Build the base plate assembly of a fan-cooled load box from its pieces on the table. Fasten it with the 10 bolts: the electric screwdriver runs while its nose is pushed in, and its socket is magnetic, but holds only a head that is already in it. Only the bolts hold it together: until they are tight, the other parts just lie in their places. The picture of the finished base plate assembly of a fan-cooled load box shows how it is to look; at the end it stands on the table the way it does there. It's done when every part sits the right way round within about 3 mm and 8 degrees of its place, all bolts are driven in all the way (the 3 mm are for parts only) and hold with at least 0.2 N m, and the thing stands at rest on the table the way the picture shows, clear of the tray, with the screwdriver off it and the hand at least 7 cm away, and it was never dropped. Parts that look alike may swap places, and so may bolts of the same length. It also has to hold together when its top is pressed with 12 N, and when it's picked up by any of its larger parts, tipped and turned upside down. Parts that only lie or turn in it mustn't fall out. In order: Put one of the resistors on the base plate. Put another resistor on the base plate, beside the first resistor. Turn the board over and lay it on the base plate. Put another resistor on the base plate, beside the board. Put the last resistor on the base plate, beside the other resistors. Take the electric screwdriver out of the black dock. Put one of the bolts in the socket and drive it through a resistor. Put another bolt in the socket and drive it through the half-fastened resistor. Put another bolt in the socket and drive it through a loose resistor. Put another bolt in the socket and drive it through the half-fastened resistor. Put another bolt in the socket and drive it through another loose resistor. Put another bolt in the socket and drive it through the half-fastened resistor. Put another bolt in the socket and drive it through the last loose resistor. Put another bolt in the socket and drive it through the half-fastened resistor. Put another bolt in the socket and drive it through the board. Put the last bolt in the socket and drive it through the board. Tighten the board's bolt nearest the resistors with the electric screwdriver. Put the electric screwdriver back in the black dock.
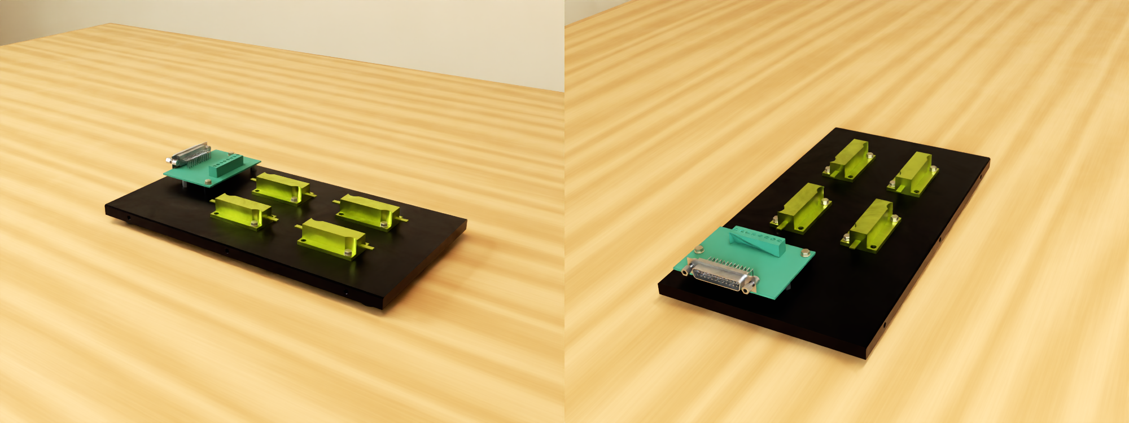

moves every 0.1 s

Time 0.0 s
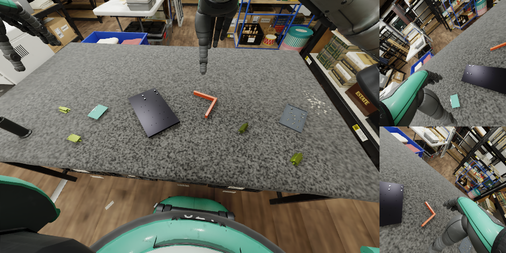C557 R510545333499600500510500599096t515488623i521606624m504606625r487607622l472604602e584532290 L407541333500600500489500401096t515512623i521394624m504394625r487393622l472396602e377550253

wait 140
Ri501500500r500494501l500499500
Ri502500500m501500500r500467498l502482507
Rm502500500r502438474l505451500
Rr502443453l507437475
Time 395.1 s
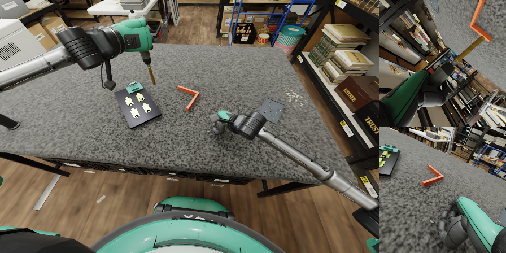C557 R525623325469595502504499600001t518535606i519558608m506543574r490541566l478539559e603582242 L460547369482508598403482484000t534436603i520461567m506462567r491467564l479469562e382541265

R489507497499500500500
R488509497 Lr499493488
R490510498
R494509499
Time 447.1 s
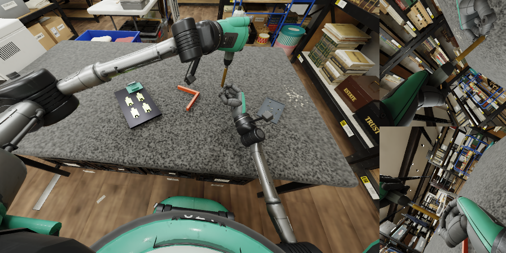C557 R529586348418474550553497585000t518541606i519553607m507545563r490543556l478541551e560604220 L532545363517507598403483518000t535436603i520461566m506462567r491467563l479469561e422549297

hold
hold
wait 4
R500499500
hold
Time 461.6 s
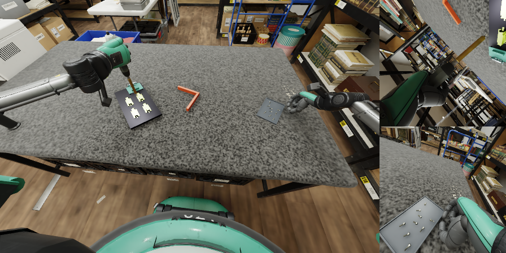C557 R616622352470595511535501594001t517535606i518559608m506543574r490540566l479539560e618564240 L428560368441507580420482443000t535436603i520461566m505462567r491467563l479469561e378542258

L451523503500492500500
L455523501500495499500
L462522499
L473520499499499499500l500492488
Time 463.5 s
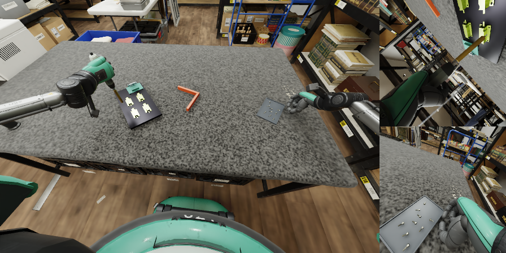C557 R616622352470595511535500594001t517535606i518559608m506543574r490540566l479539560e618564240 L408574368436507576424483437000t535436603i520461566m505462567r491467563l479469561e375539250

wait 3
Ll499492487
hold
hold
Lr499493489
L500499503
L501499507
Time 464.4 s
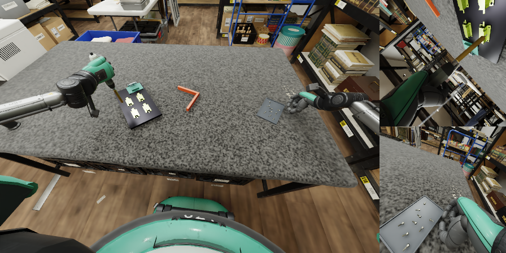C557 R616622352470595511535500594001t517535606i518559608m506544574r490540566l479539560e618564240 L408574368436507576424483437000t535436603i520461566m505462567r491467563l479469561e376539250

L502499515
L503500522
L503502527
L503505527
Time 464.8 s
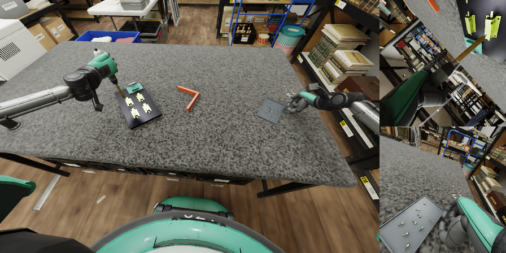C557 R616622352471595511535500594001t517535606i518559608m506543574r490540566l479539560e618564240 L409574377436507576424483437000t535436603i520461566m505462567r491467563l479469561e378544256

L503508523
L503509516e507508514
L501507508
L500505503
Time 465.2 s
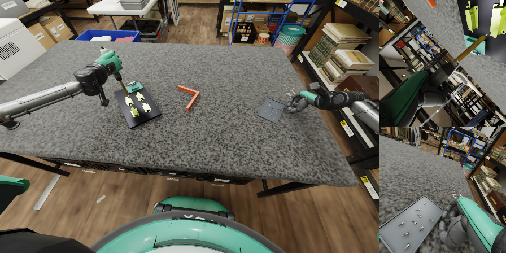C557 R616622352471595511535501594001t517535606i518559608m506544574r490540566l479539560e618564240 L409577384436507576424483437000t535436603i520461566m505462567r491467563l479469561e381547261

L499502500
hold
L500500499
Ll500492487
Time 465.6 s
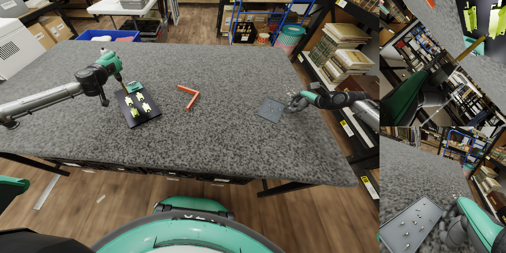C557 R616621352471595511535500594001t517535606i518559608m506544574r490540566l479539560e618563240 L409578384436507576424483437000t535436603i520461566m505462567r491467563l479469561e381547261

hold
hold
hold
Ll499492487
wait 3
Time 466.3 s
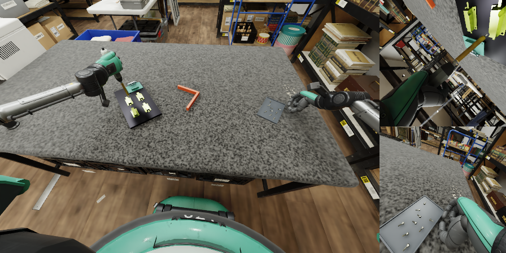C557 R616621352470595511535500594001t517535606i518559608m506543574r490540566l479539560e618563240 L409578384436507576424483437000t535436603i520461566m505462567r491467563l479469561e381547261

hold
hold
hold
L500500500
L500501499
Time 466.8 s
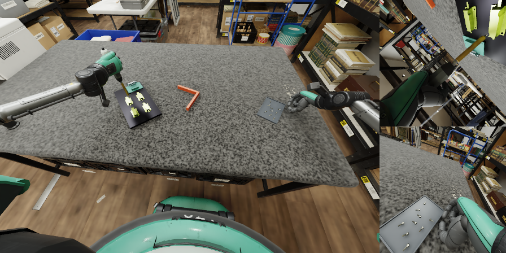C557 R616621352470595511535500594001t517535606i518559608m506544574r490540566l479539560e618563240 L409578384436507576424483437000t535436603i520461566m505462567r491467563l479469561e381547261

L500502499i501493490
L500502499
L500502499
L500502499
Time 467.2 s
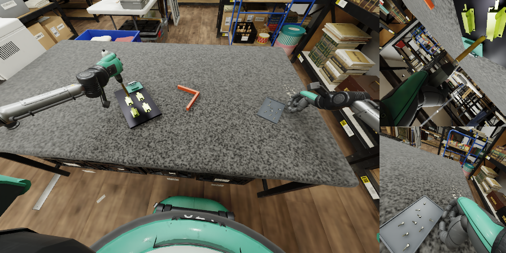C557 R616621352470595511535500594001t517535606i518559608m506544574r490540566l479539560e618563240 L409579383436507576424483437000t535436603i520461566m505462567r491467563l479469561e381548261

L500502499m500493492
L500502499
L500502499
L500502500i501492491r499492490
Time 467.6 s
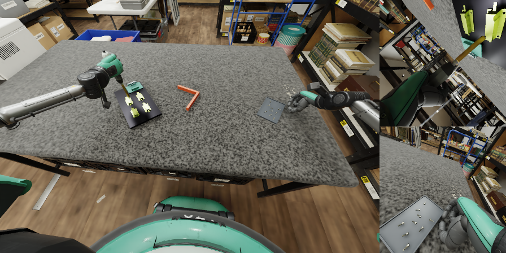C557 R616621352470595511535500594001t517535606i518559608m506544574r490540566l479539560e618563240 L409580383436507576424483437000t535436603i520461566m506462567r491467563l479469561e381548261

L500503500
hold
R500500500
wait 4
L501500498r499493489
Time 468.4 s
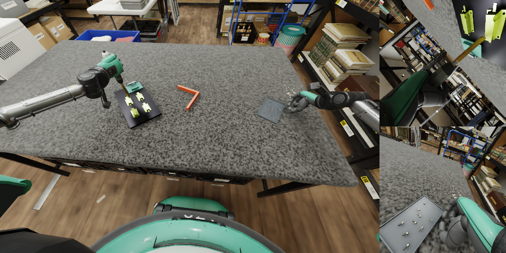C557 R616621352470595511535500594001t517535606i518559608m506544574r490540566l479539560e618563240 L409580384436507576424483438000t535436603i520461566m506462567r491467563l479469561e381548262

L501499497
hold
L500499500
hold
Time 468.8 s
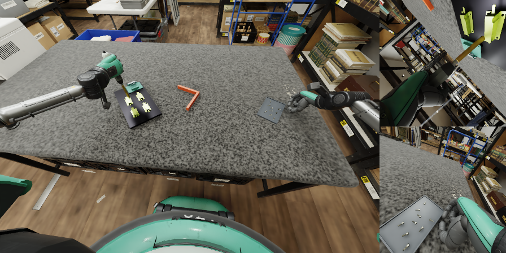C557 R616621352470595511535500594001t517535606i518559608m506544574r490540566l479539560e618563240 L409580383436507576424483438000t535436603i520461566m506462567r491467563l479469561e381548261

L500501501
Li500492491
L499501500
L498500499
